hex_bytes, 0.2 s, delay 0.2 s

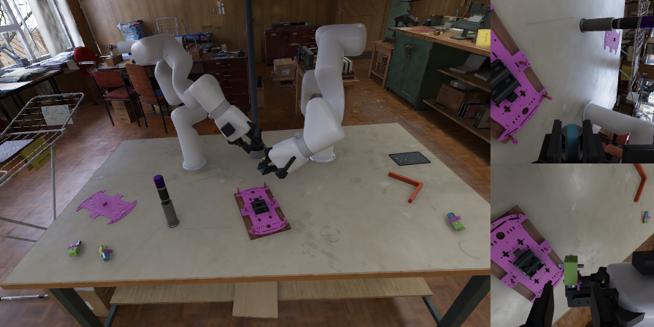R -17 454 801, 58 80 -13, 76 -59 -27, 36. L 33 516 741, -78 59 21, -57 -81 12, 19. Camera 724, -4 55 83, 100 8 0

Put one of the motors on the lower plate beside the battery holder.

8137D68CC78D81780B988800800800800800800FFF
